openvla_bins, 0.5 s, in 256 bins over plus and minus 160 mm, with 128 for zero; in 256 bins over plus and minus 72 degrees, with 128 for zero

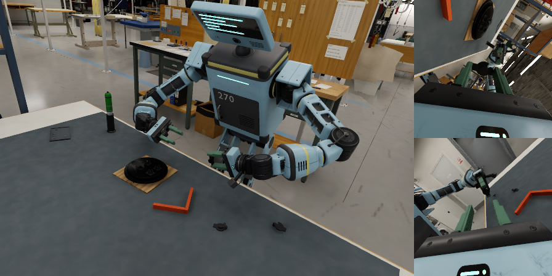R -129 -2 1083, 79 35 -50, -57 72 -40, 44. L 24 83 999, -77 -6 63, -33 -82 -48, 48. Base. Camera 1466, 10 -88 -47

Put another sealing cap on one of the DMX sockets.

129 128 127 128 128 128 102 62 86 155 133 118 154 87 128 128 128
